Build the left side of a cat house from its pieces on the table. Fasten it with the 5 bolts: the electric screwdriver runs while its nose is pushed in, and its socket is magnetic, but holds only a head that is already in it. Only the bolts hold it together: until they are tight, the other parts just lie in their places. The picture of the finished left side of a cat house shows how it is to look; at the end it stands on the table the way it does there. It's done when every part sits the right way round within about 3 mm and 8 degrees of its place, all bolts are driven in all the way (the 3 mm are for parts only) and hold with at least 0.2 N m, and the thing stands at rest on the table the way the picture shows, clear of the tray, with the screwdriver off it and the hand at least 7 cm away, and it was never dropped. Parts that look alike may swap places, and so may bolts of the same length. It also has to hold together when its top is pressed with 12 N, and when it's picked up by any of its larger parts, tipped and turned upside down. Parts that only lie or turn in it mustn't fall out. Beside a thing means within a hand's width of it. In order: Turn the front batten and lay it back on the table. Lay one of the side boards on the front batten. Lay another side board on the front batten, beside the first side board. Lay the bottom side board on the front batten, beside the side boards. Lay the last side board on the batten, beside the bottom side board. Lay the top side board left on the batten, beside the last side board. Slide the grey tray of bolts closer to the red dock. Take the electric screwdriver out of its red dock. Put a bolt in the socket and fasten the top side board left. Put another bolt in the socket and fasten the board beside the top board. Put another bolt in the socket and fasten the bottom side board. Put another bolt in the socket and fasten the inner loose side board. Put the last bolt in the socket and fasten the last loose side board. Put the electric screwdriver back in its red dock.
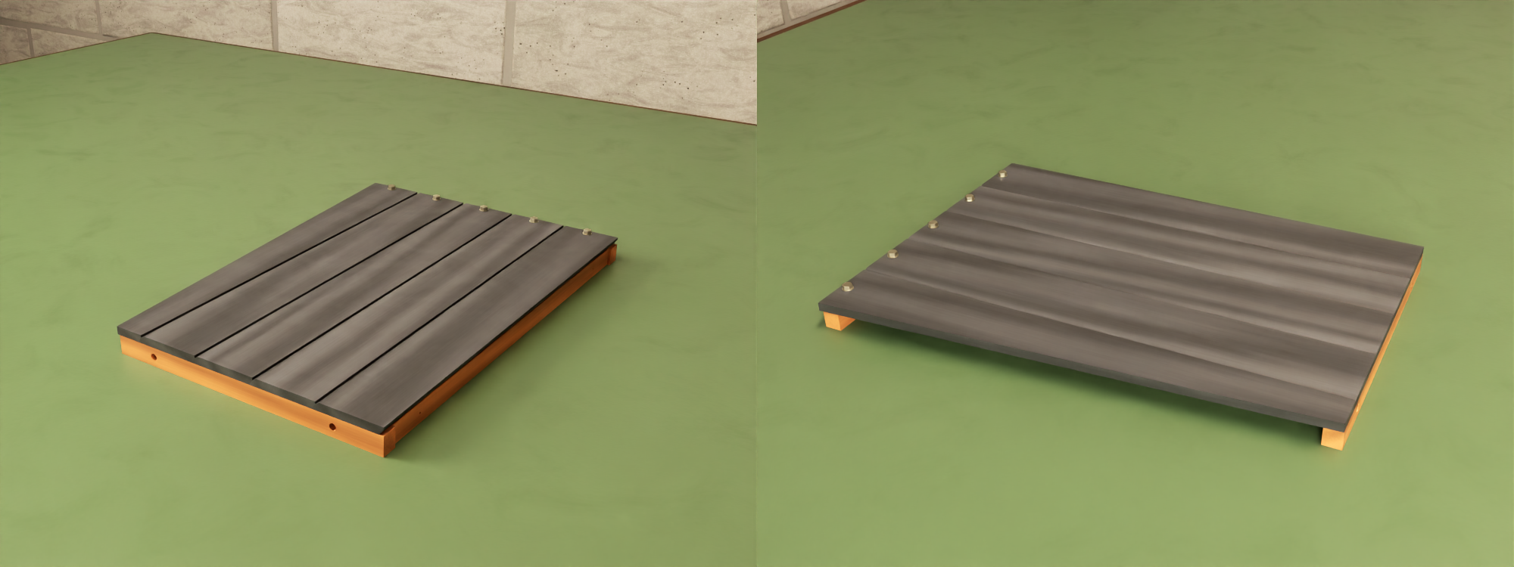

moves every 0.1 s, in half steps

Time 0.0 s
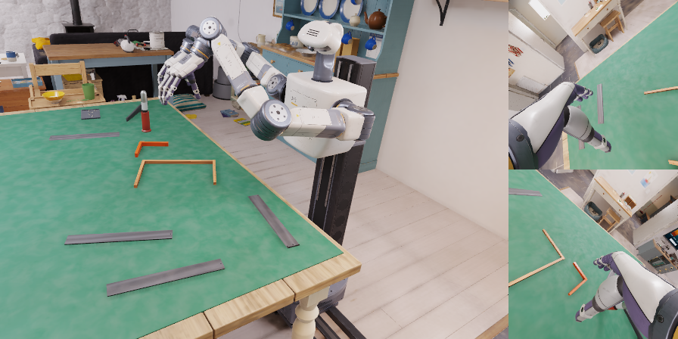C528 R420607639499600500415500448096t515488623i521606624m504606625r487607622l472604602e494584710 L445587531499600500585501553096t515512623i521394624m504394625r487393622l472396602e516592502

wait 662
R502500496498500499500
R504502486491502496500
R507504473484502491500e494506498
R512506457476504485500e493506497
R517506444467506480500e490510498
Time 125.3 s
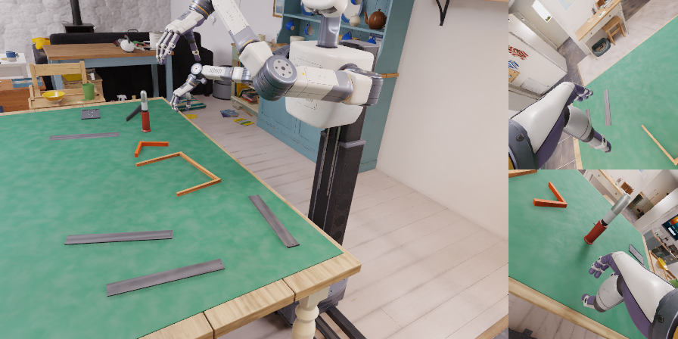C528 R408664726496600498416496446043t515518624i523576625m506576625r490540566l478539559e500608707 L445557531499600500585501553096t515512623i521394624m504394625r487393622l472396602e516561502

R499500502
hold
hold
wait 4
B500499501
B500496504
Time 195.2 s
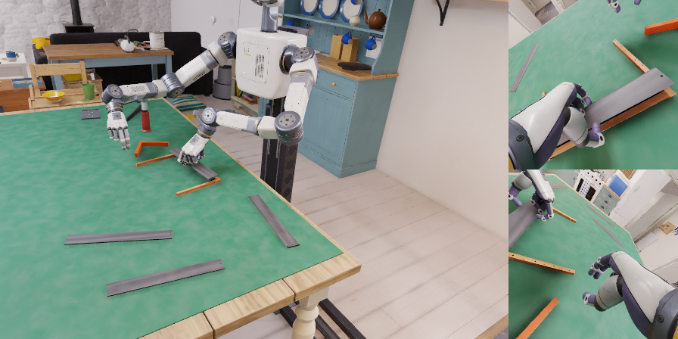C528 R373663599511599487538484409036t515521624i524573625m507572626r490540566l479539560e404622690 L443676592502597523576484563025t516481608i517427607m506455563r490457556l478458551e537619560

L511510511
L513512510
L509512508
L507510505
L503508503i501506498
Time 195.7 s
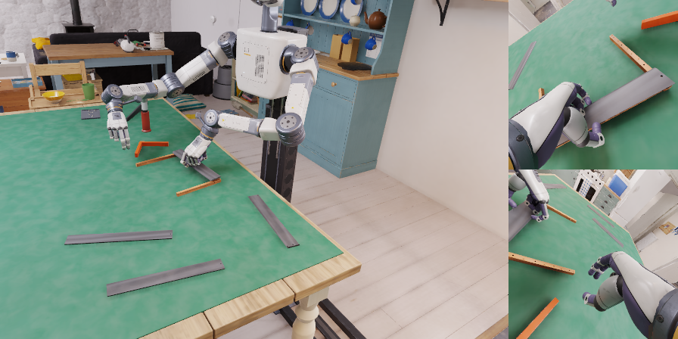C528 R373663599511599487538484409036t515521624i524573625m507572626r490540566l479539560e404622690 L446678594502597523576484563025t516481608i517427607m506455563r490457556l478458551e538620561

L502506501
L500506500
L500506500
hold
L500504500
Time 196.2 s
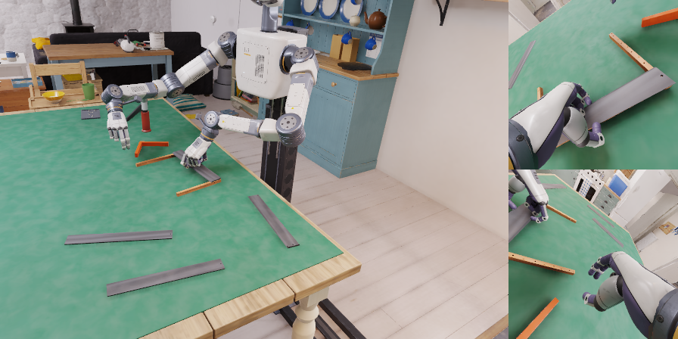C528 R373663599511599487538484409036t515521624i524573625m507572626r490540566l479539560e404622690 L446680594502597523576484563025t516481608i517427607m506455563r490457556l478458551e539621561

L500504500
hold
hold
hold
L501502503
hold
hold
L500502500t500492497
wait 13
Li500505499
hold
hold
hold
hold
hold
hold
hold
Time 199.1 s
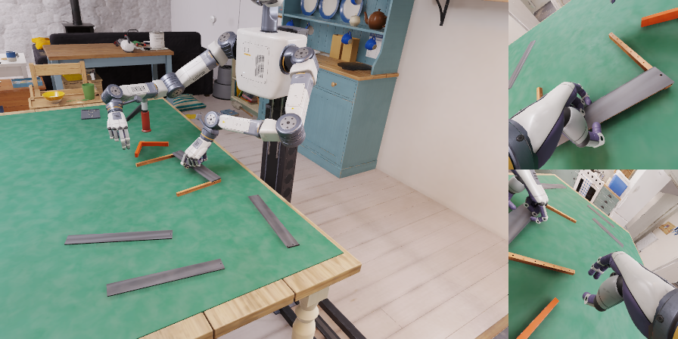C528 R373663599511599487538484409036t515521624i524573625m507572626r490540566l479539560e404622690 L446680594502597523576484563025t517481607i517427607m506455563r490457556l478458551e539621561

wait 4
Lt500496499i500503500
Lt500499500i500501500
Lt499502500i500498500
Lt499504502i499496500
Lt499504502i499496501
hold
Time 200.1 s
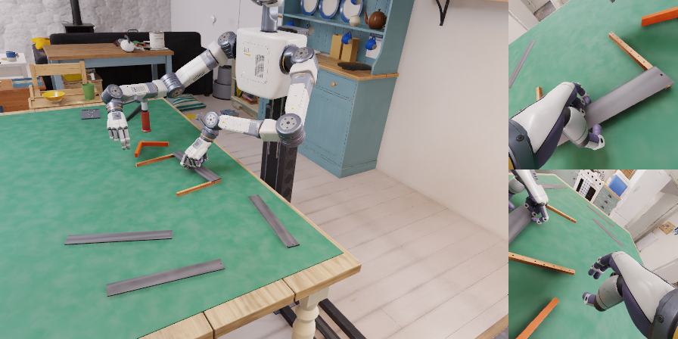C528 R373663599511599487538484409036t515521624i524573625m507572626r490540566l479539560e404622690 L446680594502597523576483563030t516484609i516423607m506455563r489457556l478458551e539621561

L500498500t500501500i499498502m500501504r500501503l500501503
Lm500500506r500502505e497492497
L500496500t499503503i499496505m500500506r500501505l500501504
L501492498i499496505m500500506r500501506l500501505
L500492500m500501505r501501505
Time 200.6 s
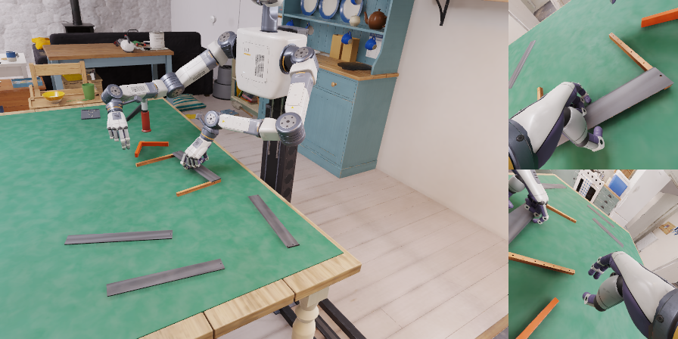C528 R373663599511599487538484409036t515521624i524573625m507572626r490540566l479539560e404622690 L446679594502597523576484563036t515488612i515418613m506456571r490459563l478460556e538620561

L500494500t500501501m500501504l501501504
Ll501501502
Lm500500501r500500501
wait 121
L500498500
L500494500
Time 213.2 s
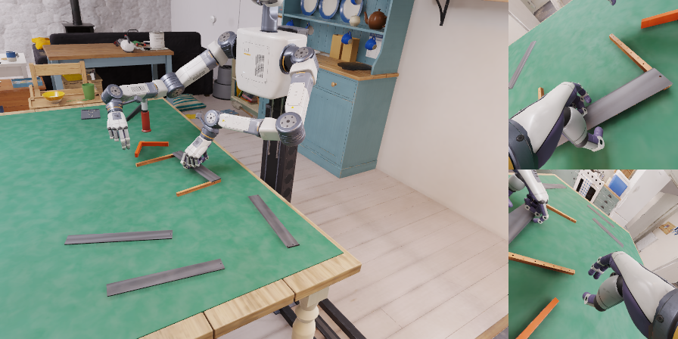C528 R373663599511599487538484409036t515521624i524573625m507572626r490540566l479539560e404622690 L446679594502597523576483563036t515489612i515418613m506457574r490460566l479461559e538620560

L500486500
L500476500
L500466500
L498454499
L498448499t501495494i501505494
